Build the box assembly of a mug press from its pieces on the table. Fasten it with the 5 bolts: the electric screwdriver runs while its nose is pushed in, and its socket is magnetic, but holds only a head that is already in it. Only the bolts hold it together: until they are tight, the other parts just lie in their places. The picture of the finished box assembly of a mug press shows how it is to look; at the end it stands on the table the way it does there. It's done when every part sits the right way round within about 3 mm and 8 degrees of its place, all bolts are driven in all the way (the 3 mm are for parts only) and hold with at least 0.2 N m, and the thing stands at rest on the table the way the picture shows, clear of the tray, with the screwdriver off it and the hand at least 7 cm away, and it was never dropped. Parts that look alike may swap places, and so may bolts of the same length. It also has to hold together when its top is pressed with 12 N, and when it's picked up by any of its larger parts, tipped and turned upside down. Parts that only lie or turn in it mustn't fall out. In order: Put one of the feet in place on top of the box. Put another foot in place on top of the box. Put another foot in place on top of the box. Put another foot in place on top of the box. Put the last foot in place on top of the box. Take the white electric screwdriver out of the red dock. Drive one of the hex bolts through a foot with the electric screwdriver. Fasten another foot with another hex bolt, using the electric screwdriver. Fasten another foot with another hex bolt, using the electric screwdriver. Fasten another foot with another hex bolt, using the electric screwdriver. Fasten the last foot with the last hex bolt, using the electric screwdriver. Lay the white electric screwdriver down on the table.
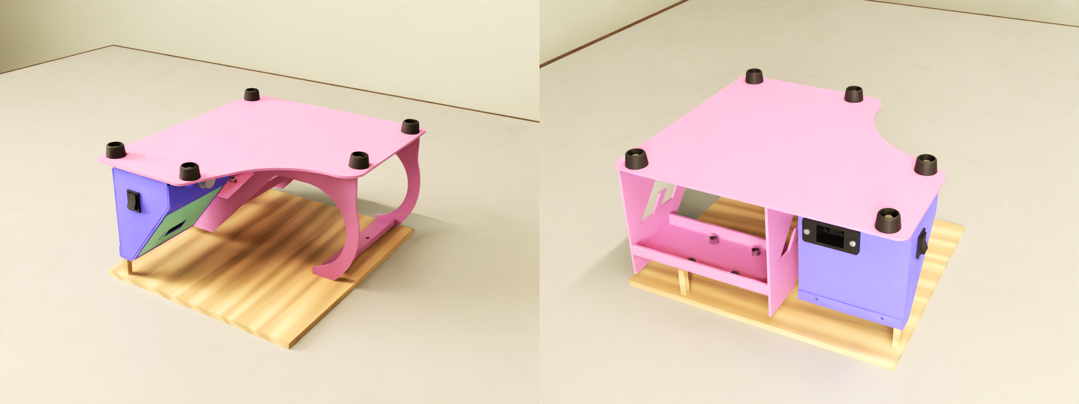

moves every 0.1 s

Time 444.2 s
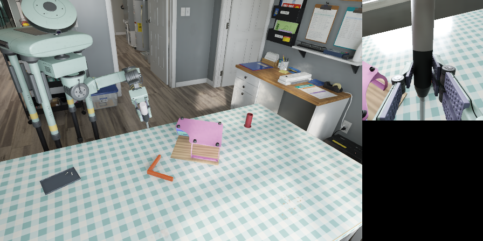C532 R459631476533547418406518472030e419628612

R459509464512509501500
R457510461512510501500
R457510461511511501500
R457510462511512501500
R456510465510512502500
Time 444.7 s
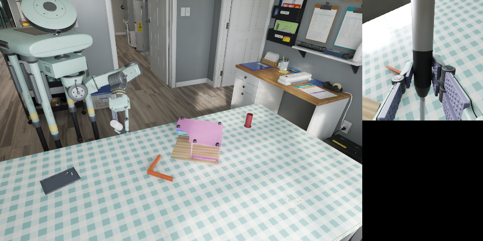C532 R435637456517565426402521496030e429614593

R454511467509512502500
R452512468509513501500
R452511470508514501500
R450511470508515502500
R449511470508515502500
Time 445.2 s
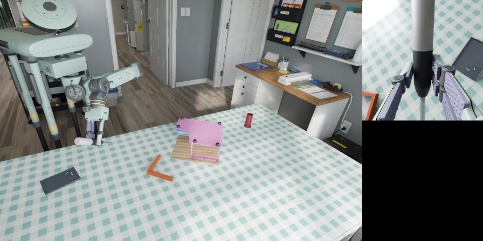C532 R409644440498577436404517524030e435607568

R448510471507515502500
R448509472506516502500
R448508475505517502500
R448508479504517502500
R448506481503518503500
